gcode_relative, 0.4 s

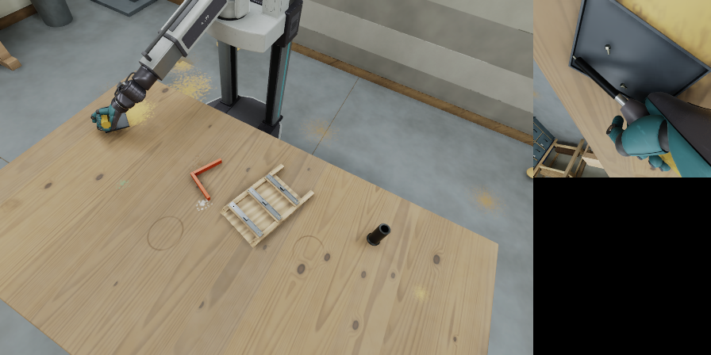R 740 -214 53, 74 -67 2, 12 10 -99, 0, tips 35 64 103, 19 31 74, 5 29 74, -8 26 68, -20 28 67. Base. Camera 1118 742 943, -50 -21 -84, -49 87 7

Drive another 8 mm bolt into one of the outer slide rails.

G91 G1 X-0.9 Y-1.3 Z1.1
M100 (index) 1.1 0.0 1.0
M100 (ring) -1.5 0.1 0.0
M100 (little) 0.7 -0.1 -1.1
